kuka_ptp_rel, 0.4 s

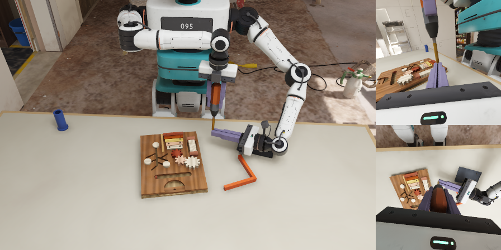R joints 101 -9 -88 78 -79 93 -83, 380 122 227, 0 -1 -100, 17 99 -1, 33. L joints 52 46 -86 65 -18 86 -122, 383 129 83, -34 -94 -8, -94 34 0, 2. Torso joints 347. Base. Camera 1364 76 975, -75 -4 -66, -6 100 0

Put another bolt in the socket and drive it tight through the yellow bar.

R: GRIP(23.5)
L: PTP_REL {A1 -0.21, A2 -0.30, A3 0.10, A4 -0.63, A5 0.11, A6 0.43, A7 -0.44}
L: GRIP(10.1)
